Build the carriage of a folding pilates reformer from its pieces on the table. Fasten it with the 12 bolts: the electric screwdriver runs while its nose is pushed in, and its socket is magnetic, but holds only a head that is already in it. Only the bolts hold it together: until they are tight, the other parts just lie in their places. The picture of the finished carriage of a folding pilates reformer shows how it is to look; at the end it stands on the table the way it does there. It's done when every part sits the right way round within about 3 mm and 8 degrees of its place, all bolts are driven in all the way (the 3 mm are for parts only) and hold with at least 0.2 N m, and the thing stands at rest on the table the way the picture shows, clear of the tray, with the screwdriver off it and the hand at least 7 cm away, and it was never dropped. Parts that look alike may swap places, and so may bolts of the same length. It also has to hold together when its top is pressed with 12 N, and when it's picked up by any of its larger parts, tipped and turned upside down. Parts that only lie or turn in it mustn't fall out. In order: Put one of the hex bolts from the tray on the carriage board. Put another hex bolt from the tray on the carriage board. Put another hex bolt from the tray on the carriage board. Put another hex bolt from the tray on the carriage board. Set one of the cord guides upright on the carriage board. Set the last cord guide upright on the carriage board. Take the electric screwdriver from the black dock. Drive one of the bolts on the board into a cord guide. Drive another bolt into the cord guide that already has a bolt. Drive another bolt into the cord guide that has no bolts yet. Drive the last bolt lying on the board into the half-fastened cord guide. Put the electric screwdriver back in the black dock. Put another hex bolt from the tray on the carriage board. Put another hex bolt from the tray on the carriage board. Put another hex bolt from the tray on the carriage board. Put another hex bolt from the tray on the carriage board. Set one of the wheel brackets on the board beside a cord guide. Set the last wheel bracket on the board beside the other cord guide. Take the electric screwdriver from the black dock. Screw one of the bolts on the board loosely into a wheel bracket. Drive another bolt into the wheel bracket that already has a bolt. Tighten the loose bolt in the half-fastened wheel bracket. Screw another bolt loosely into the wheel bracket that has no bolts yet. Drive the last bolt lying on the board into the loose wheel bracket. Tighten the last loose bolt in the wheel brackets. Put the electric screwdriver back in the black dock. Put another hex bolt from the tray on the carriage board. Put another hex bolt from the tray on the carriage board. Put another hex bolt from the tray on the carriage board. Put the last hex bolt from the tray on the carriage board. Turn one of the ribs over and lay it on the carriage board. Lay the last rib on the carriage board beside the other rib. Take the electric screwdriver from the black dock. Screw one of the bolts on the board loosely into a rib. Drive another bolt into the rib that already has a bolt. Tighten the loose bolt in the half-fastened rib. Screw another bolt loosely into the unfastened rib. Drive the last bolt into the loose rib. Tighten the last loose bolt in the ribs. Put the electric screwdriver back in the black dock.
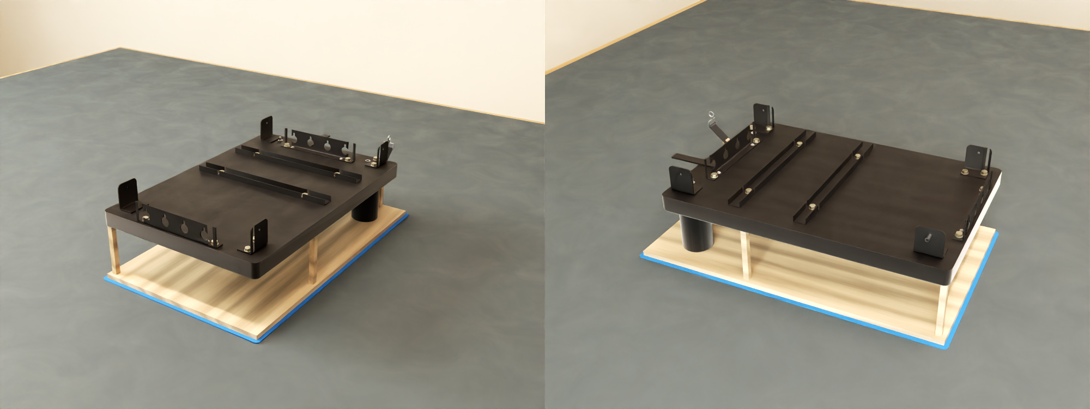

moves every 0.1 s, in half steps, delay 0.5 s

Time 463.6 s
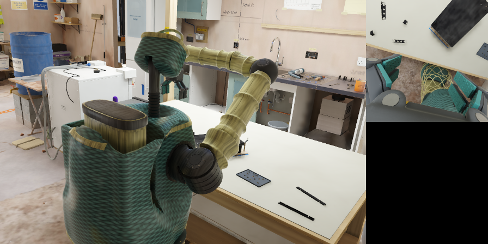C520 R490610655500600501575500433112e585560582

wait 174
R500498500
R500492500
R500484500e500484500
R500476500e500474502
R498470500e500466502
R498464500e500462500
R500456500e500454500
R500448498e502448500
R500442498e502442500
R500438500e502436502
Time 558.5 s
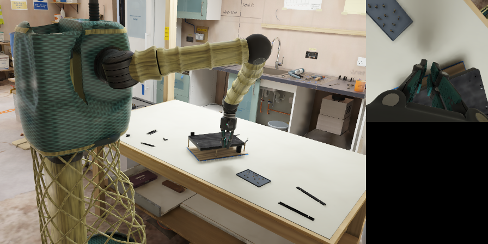C520 R566672642498599488402501522012e570535558

R549510425486452494500e498496468
R549510423486452492500
R551510423486452490500
R551512425484454488500
R551514427484454486500
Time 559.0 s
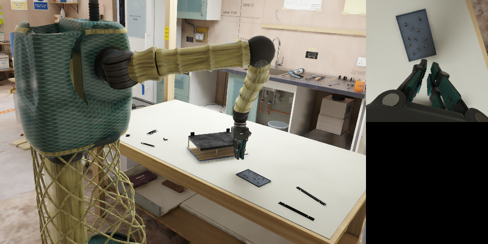C520 R580677620506598479403500476012e570534547

R543516439486462488500
R531516454490470490500
R520516472494480494500
R508512488496490496500
R502508496
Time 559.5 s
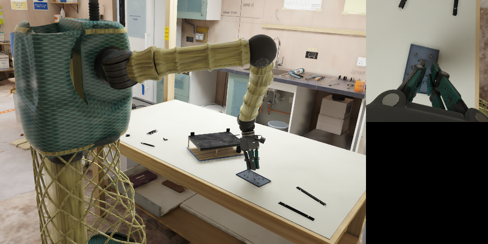C520 R594680598524593472423501436012e568532539

hold
hold
hold
hold
hold
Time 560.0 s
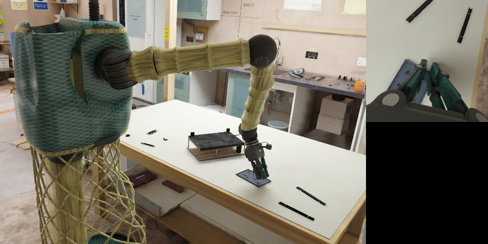C520 R600684589536589472439500421012e569533538

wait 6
R498500502498500498500
R496502502496500494500
R494508504492502488500
R494512506488502484500e509520544
R494514506488502486500
R494516504492502488500
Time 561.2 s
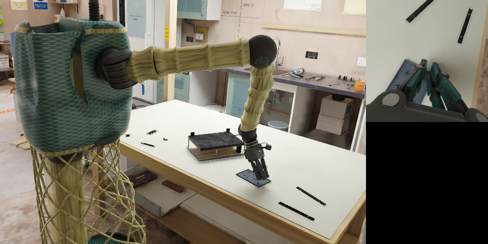C520 R600685589536589472438500421012e569533539

R496514502494502492500
R498510500
R500506500
R500504500
hold
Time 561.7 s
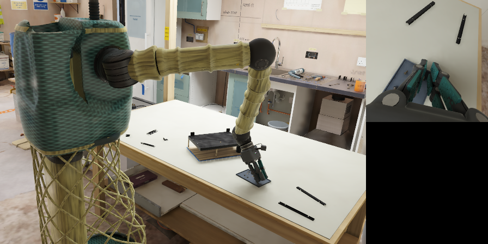C520 R599688590546581463437500422012e571538549

hold
hold
hold
hold
hold
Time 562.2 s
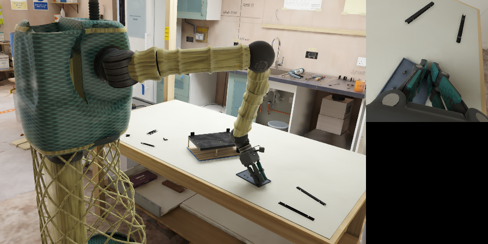C520 R598690590547580462437500423012e571539552

hold
hold
hold
hold
hold
R500502500500500500494
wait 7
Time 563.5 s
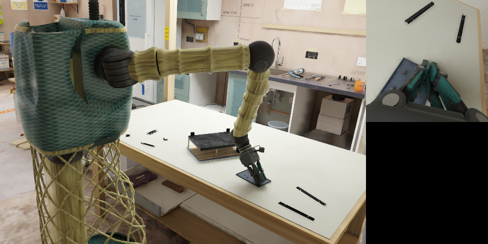C520 R598690590546580462437500423006e571540552

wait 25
R500500500
R500498500
R500494500
R498488500
R498482502
R498478508502502500500
R494476520504504504500
R487478540506506508500
R479478560510510512500
R473478578514516514500
R469476590516518516500
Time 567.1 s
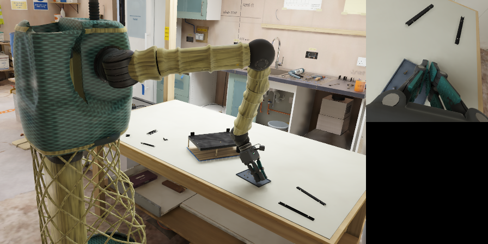C520 R598686591546580462436501423006e570537551

R469476594516518518500e500502514
R469476598518518516500
R469478598518518516500
R471478600516518514500
R471480602516518512500
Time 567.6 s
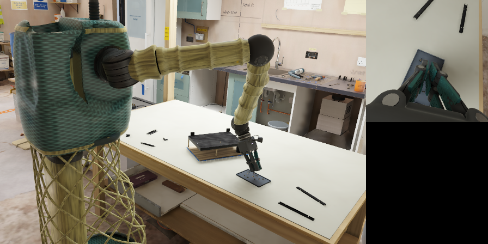C520 R593680608533588467428501431006e570534554

R471480600518518512500
R471476596518518512500
R469474594518518510500
R471480592518518508500
R473486584518516508500
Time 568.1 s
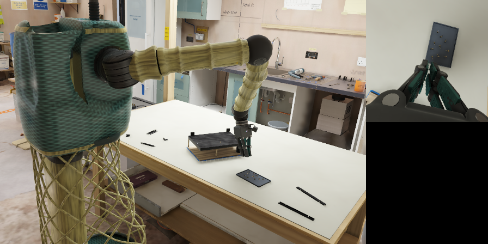C520 R585674636516596477417500444006e570535562

R477492566514512508500
R485498544510508506500
R490506524506504502500
R496508510504502500500
hold
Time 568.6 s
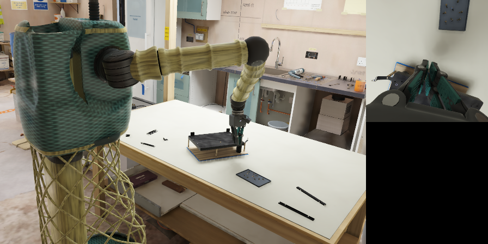C520 R577669661504600492409501459006e570538570

hold
hold
hold
hold
hold
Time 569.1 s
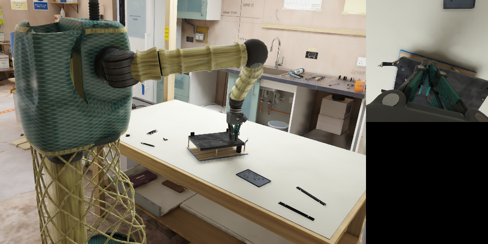C520 R575669668502600497407500463006e570540573

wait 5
R498500502
R498502506
R496504510
R494506512
R494508510
R496510506
R496510504
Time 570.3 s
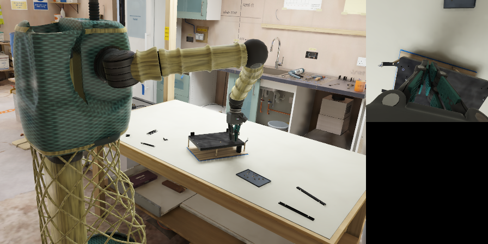C520 R575670668502600497407501463006e570540573

R496508502
R498508500
R500506500
R498504500
R498502502
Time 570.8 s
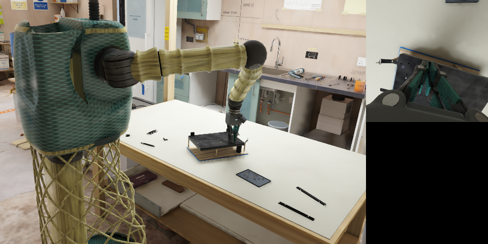C520 R574672670502600497407500463006e570542576

R500502502
hold
hold
hold
hold
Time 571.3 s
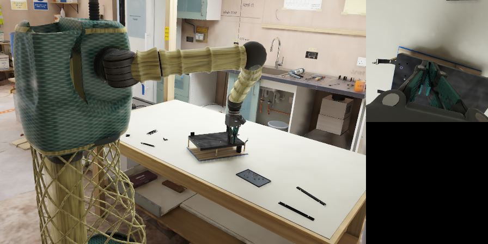C520 R574674671502600497407500463006e570543577

hold
hold
hold
R500500500500500500506
hold
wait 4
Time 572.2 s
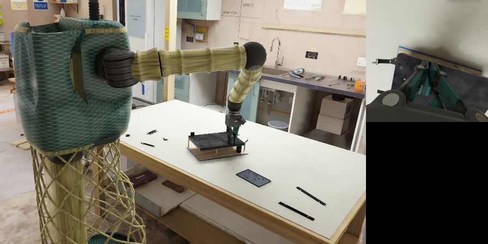C520 R574674671502600497407500463011e570543577

R498498500
R498494500
R500488498
R502482494
R504478490
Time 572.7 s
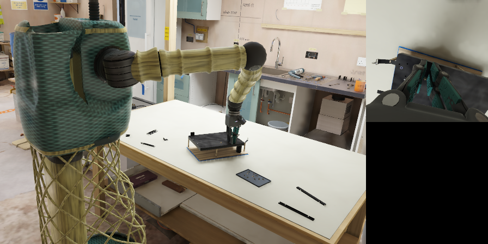C520 R574674671502600497407500463013e570543577

R504480488
R504486492
R502492496
R500498500
hold
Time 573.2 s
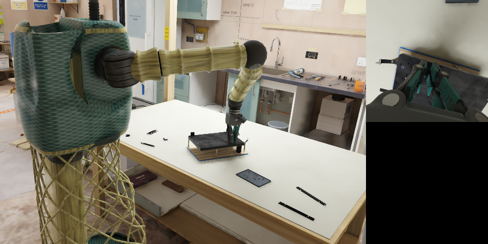C520 R574670669502600497407501463013e570541575

hold
hold
hold
hold
hold
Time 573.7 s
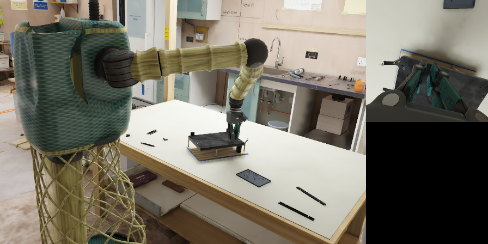C520 R575668668502600497407500463013e570539573

hold
hold
hold
hold
hold
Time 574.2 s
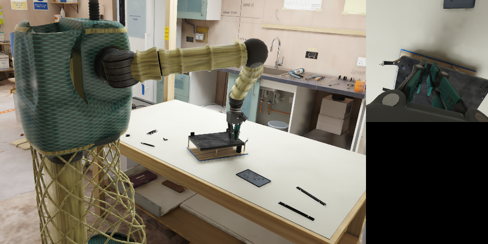C520 R575668668502600497407500463013e570539573

hold
hold
hold
hold
hold
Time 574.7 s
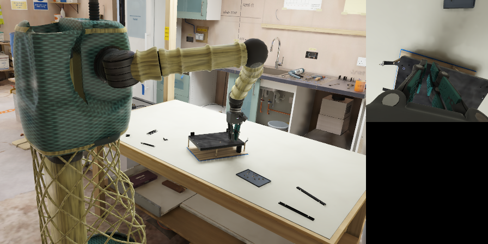C520 R575668668502600497407500463013e570539573

hold
hold
hold
hold
hold
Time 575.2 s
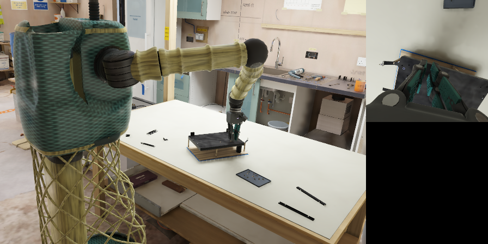C520 R575668668502600497407500463013e570539573

R502500496
R506502486498500498500
R512504470496498498500
R519508452492496498500
R529512436490496496500
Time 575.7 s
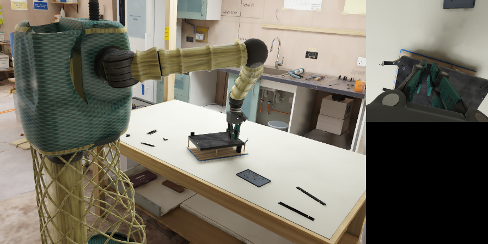C520 R575668668502600497407500463013e570539573

R537514424488496494500
R539516415486496494500e504500462
R541516415486494494500
R541516413486494492500
R539514415486494492500
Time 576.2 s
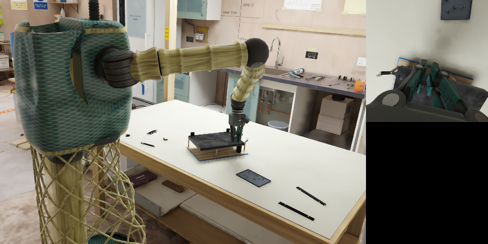C520 R579670658504600492408501461013e570539568

R539514415486496492500
R537514414486496492500
R537516414484494492500
R539516415484494492500
R539516417486496492500
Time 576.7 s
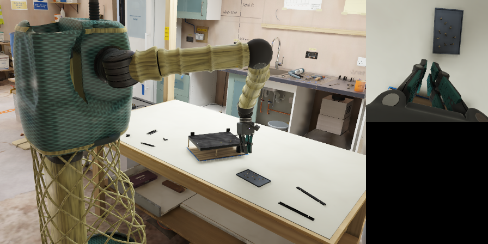C520 R590675634511597480410501456013e571538557

R537516420486496492500
R531518430488494492500e500508478
R523518446490496494500
R516518464492498496500
R508514484
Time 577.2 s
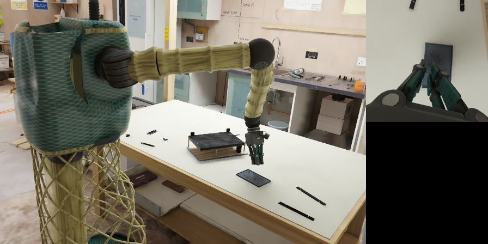C520 R601679610518593468412500452013e570537549

R502510494
hold
hold
hold
hold
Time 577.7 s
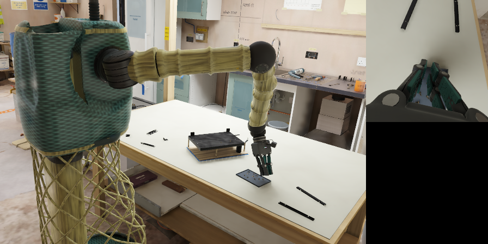C520 R607684597523589461414500449013e571540546

hold
hold
hold
hold
hold
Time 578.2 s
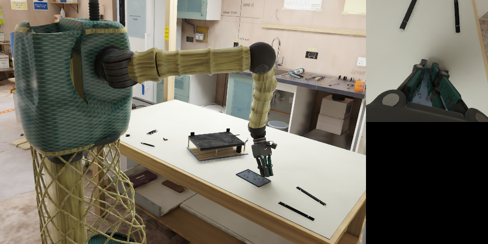C520 R607685596523589461414500449013e571540547

hold
R498500502498500498500
R498502502496500496500
R498504504492502494500
R496508506486502492500
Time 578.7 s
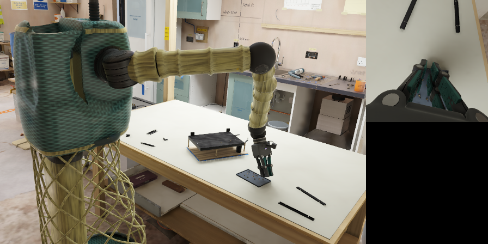C520 R607685596523589461414500449013e571540547

R496512510482502490500
R498512510484502490500
R498512506490500494500
R496512502494500498500
R498508500
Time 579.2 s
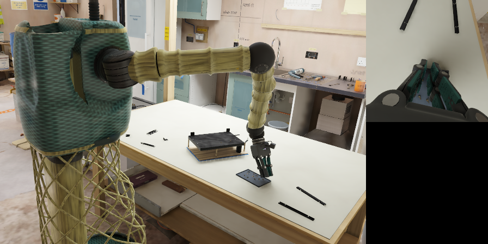C520 R607686597526585455413501450013e571541553

R500504502
hold
hold
hold
hold
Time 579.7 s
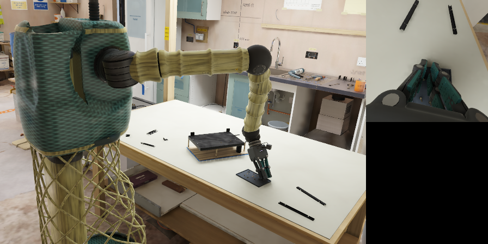C520 R606690598530580448413500451013e571545562

hold
hold
hold
hold
hold
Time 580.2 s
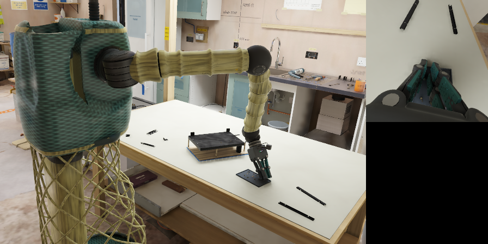C520 R606690599530580448413500451013e571545563

R500500498
hold
hold
R500500500500500500494
hold
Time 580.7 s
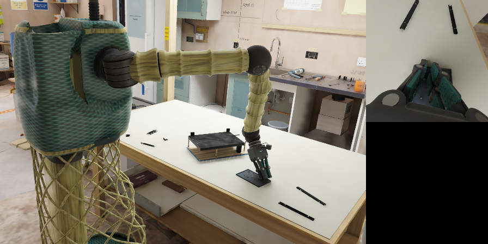C520 R606690599530580448413500451013e571545563

hold
hold
hold
hold
hold
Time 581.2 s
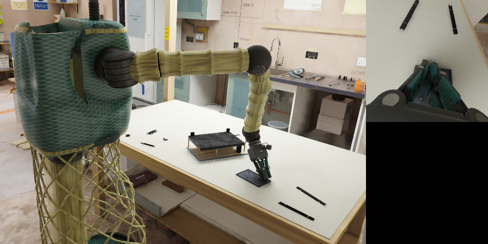C520 R606690598530580448413500451006e571545562

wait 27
R500498500
R500496500
R498488500
R498478500
R498472504
R494470506
R490470518502500502500
R486472534506502502500
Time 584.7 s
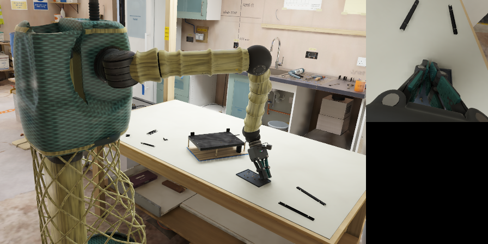C520 R606689598530580448413500451006e571544562

R479474554510504504500
R467480572512504508500
R463484582514502508500
R461486589514504508500
R461486589514504508500
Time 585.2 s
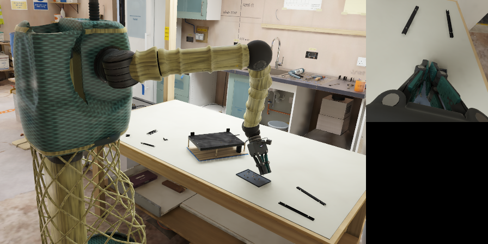C520 R605682601529581449413500451006e571538561

R459486589516504508500e498506520
R457486589516504508500
R455482589516504510500
R457478591516504508500
R457482591514502508500
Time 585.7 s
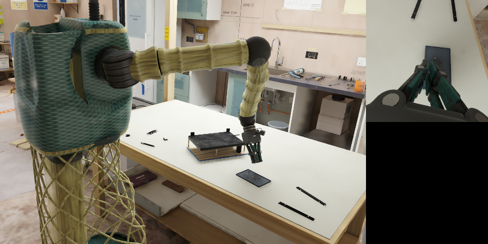C520 R596677622522588458411501454007e570537567

R457482591514502508500
R459482589516504508500
R459480587516504506500
R459480587516504506500
R459478589516504508500
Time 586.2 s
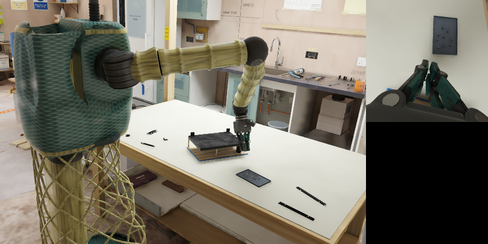C520 R585672647514595471410501457007e569538575

R461480587516504508500
R465486582514504506500
R471496572512502504500
R477508556510502504500
R482520536508502504500
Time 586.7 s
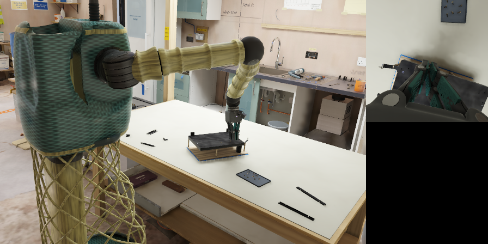C520 R573667672507599484408501460006e567539585

R492522518
R498518504
R498512500502500500500
hold
hold
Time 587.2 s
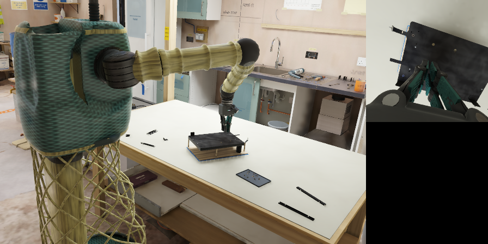C520 R565666692502600495407500463007e566543594

hold
R500500500
hold
R500500500
hold
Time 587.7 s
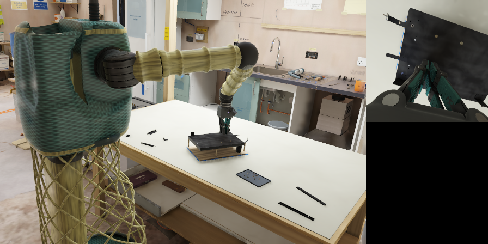C520 R565669693502600497407500463007e566545594

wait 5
R498504504
R498510508
R496512510
R496510508
R498508504
R500506502
R498506502
R498506500
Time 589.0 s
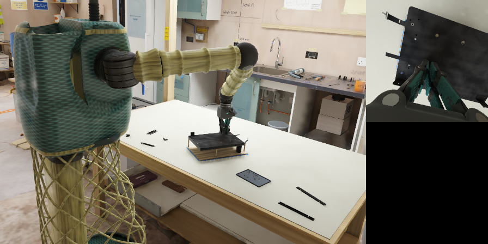C520 R564671694502600497407500463007e565547596

R500506500
R500504500
hold
R498502500
hold
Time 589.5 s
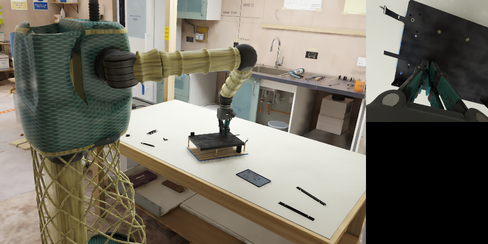C520 R564673695502600497407500463007e565548597

R500500500
hold
hold
hold
hold
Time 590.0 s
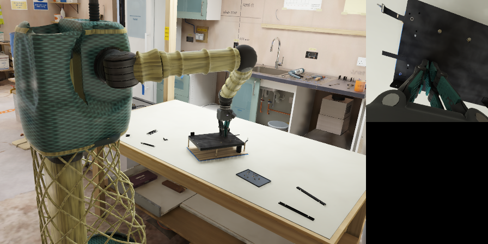C520 R564674695502600497407500463007e565549597

R500500500500500500506
hold
hold
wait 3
R498498500
R498494500
